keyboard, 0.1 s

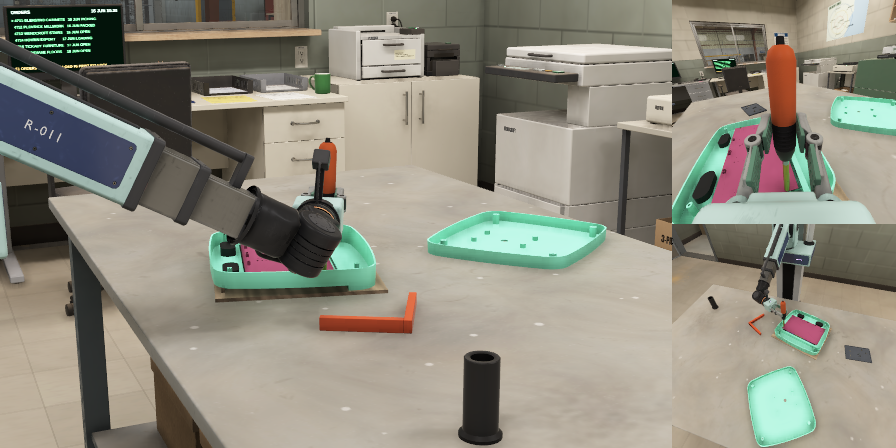R -20 318 1512, 9 -8 99, 99 5 -9, 29. Base. Camera 473, 0 23 97, 100 1 0

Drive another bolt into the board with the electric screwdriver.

> x29
